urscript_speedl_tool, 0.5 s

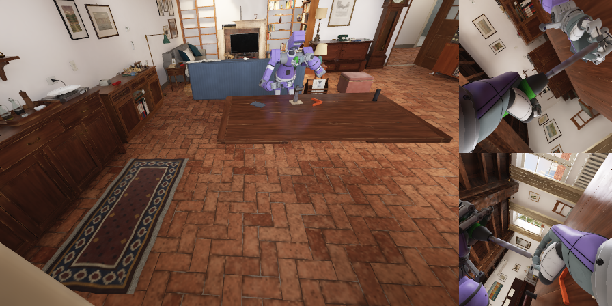R 634 607 2036, 96 -29 -1, -2 -4 -100, 0, tips 18 41 106, 19 53 107, 7 44 63, -10 43 57. L 599 444 1983, -45 11 -89, 89 -8 -46, 0, tips 14 -39 123, 18 -47 124, 7 -40 76, -10 -39 73. Base. Camera 1571, -3 59 81, 100 5 0

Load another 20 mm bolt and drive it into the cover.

speedl(in_tool([0.000, 0.003, -0.001, -0.40, -0.01, -0.12]), a=5) # right
rq_move(255) # right
set_thumb([0.000, 0.000, 0.000]) # right
set_index([0.000, 0.000, 0.000]) # right
set_middle([0.000, 0.000, 0.000]) # right
set_ring([0.000, 0.000, 0.000]) # right
speedl(in_tool([0.000, 0.000, 0.000, 0.00, 0.00, 0.00]), a=5) # left
rq_move(255) # left
set_thumb([0.000, 0.000, 0.000]) # left
set_index([0.000, 0.000, 0.000]) # left
set_middle([0.000, 0.000, 0.000]) # left
set_ring([0.000, 0.000, 0.000]) # left
set_base([0.000, 0.000, 0.000])
